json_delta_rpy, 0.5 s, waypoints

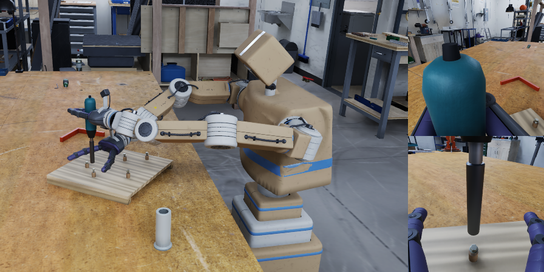R 701 85 847, 69 69 -21, 70 -71 0, 126, tips 0 -75 146, 0 74 147. L 714 19 1006, 58 -81 -4, -81 -58 0, 0, tips 0 -22 143, 0 -30 157. Base. Camera 674 1410 1440, -24 -90 -35, -97 24 5

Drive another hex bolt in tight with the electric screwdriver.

{"right": {"position": {"x": -0.1, "y": -0.2, "z": 0.1}, "thumb": {"thumb_x": 0.0, "thumb_y": 0.8, "thumb_z": 0.0}, "index": {"index_x": 0.0, "index_y": 0.4, "index_z": 0.1}}, "left": {"position": {"x": -3.2, "y": -5.2, "z": -18.3}, "rotation": {"roll": 0.4, "pitch": 0.3, "yaw": -0.2}, "thumb": {"thumb_x": 1.0, "thumb_y": -34.7, "thumb_z": -33.9}, "index": {"index_x": -1.0, "index_y": 56.4, "index_z": -18.0}}, "base": {"forward": 0.1, "left": 0.1, "turn_left": 0.0}}
